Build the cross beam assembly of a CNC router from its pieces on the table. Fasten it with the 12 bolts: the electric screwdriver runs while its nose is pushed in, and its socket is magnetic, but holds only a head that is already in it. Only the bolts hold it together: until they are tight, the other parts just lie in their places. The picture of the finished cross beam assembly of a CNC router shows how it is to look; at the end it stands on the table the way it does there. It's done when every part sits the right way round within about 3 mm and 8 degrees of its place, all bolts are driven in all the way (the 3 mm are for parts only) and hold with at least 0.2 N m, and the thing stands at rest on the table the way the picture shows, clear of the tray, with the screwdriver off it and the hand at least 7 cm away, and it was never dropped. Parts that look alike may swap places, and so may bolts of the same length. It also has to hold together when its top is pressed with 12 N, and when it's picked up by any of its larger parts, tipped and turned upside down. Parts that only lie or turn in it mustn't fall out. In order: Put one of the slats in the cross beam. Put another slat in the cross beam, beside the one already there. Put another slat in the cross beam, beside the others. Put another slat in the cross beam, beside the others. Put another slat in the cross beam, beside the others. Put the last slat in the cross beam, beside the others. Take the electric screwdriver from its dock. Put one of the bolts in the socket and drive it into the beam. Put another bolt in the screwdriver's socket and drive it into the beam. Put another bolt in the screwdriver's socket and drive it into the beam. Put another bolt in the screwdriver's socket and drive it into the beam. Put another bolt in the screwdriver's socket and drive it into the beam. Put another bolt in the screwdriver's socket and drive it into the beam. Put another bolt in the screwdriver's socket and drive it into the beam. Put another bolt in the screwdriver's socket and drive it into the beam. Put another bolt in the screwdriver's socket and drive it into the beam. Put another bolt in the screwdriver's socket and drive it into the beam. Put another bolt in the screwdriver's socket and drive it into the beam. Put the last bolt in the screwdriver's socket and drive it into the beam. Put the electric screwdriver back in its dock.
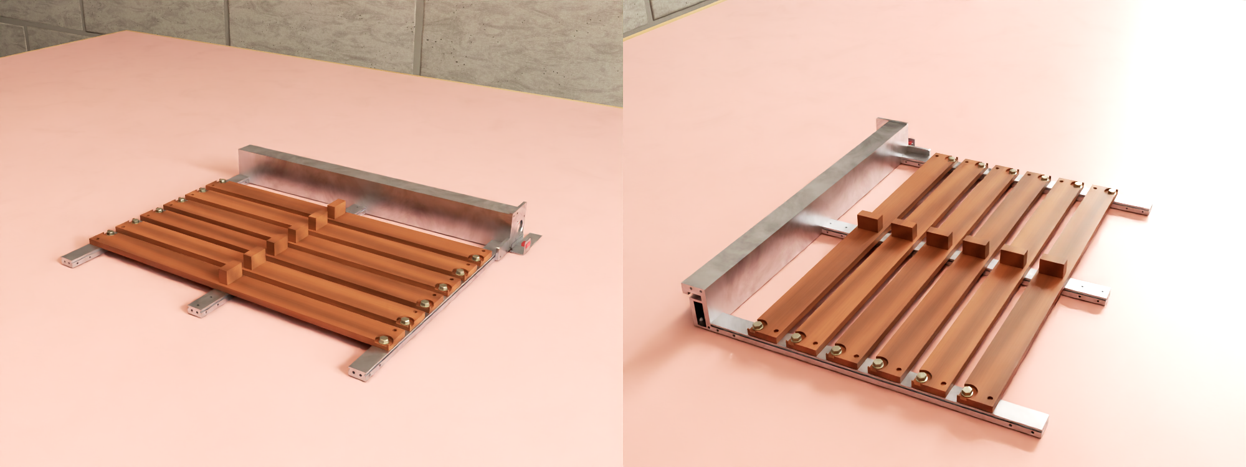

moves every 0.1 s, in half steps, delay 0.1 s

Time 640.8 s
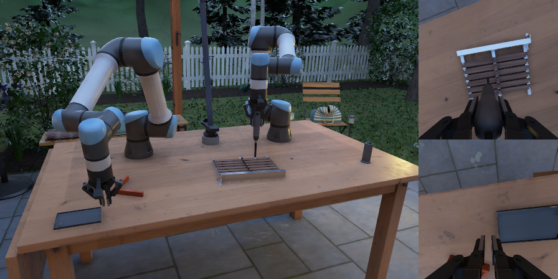C519 R413640484497598522402501479011 L558601596500600496400500500034

R426494446473486494500 L578508554
R439494453476488495500 L568512546
R457496467482492497500 L550516535
R473500480488496497500 L533518524
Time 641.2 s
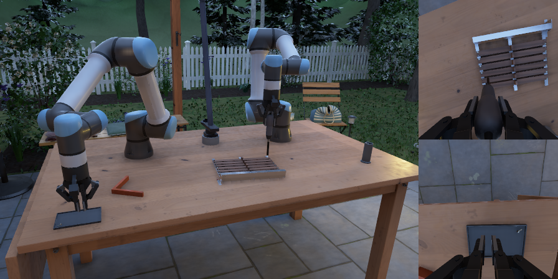C519 R398638473500600504405501470011 L574604608500600497400500500034

R486502490494498498500 L518516511
L507510504
R498500499 L502504501
hold
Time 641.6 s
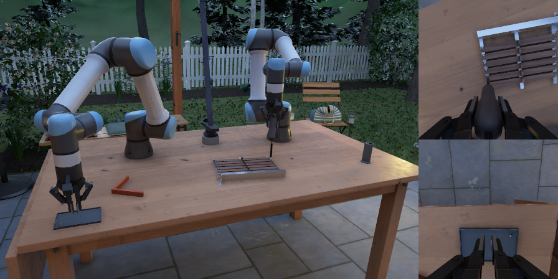C519 R395638471501600500405501468011 L577607610501600497400501500034

hold
hold
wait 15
L500500500
L501502498
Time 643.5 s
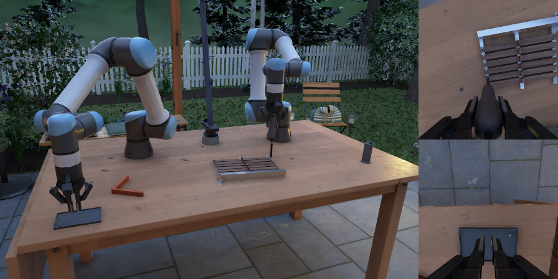C519 R395638471501600500405501468011 L577607610501600497400501500034

L503506497
L503508497
L502508499
L502506501
